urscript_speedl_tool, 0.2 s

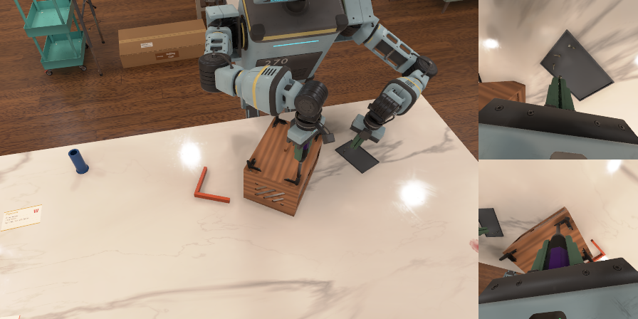R 181 802 705, 1 100 0, -70 1 -72, 29. L 436 1016 931, -26 97 3, 87 25 -44, 3. Base. Camera 1082, -1 76 65, 100 1 0

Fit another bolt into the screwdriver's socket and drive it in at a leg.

speedl(in_tool([0.000, 0.000, 0.000, 0.00, 0.00, 0.00]), a=5) # right
rq_move(254) # right
speedl(in_tool([-0.019, -0.116, -0.052, 0.86, -0.20, -1.37]), a=5) # left
rq_move(243) # left
set_base([0.000, 0.000, 0.00])
